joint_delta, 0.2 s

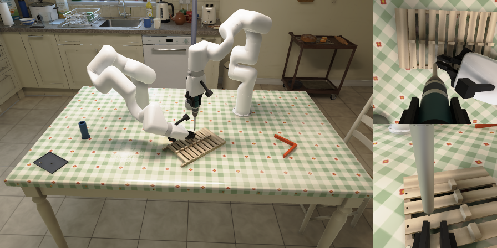R joints -38 52 61 130 24 36 -123, 385 -5 48, -41 76 -50, 88 47 0, 11. L joints 27 -7 18 121 2 66 86, 368 19 250, 0 0 -100, 68 -74 0, 34. Camera 1507 12 891, -82 -3 -57, -4 100 1

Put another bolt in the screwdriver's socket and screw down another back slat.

R503503497500499496498500 L508484509520506495512466
